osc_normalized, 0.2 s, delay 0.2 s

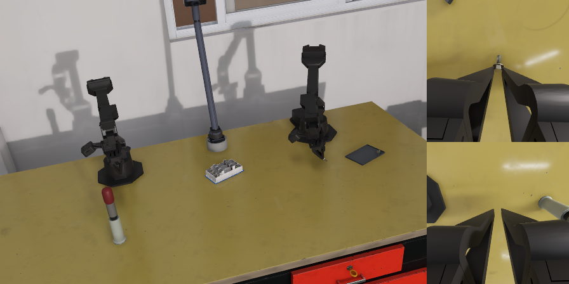R 353 -454 189, 0 0 -100, 100 4 0, 9. L 346 378 55, 1 22 -98, 89 -45 -9, 10. Camera 1875 -343 1095, -86 15 -49, 23 97 -10

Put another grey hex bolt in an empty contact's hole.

[0.000, 0.000, 0.000, 0.000, 0.000, 0.000, 0.72, -0.048, -0.276, 0.014, -0.147, 0.071, -0.108, 1.00]
